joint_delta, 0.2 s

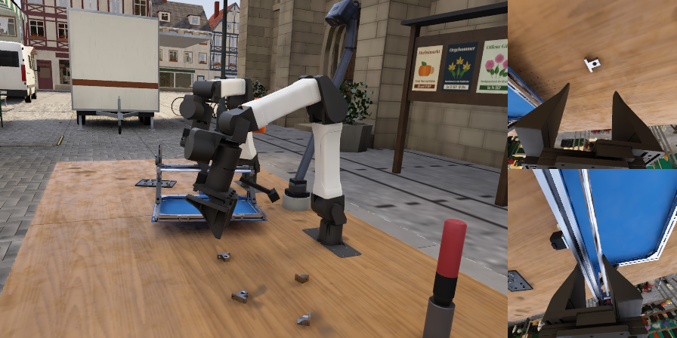R joints 43 21 73 75 97 54, 331 -26 146, 22 4 -97, 19 98 9, 34. L joints -3 7 106 54 82 -34, 382 320 80, 24 -13 -96, 52 85 2, 75. Camera 655 1112 408, -39 -90 -21, -92 39 5

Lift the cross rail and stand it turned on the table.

R513491512508514576490
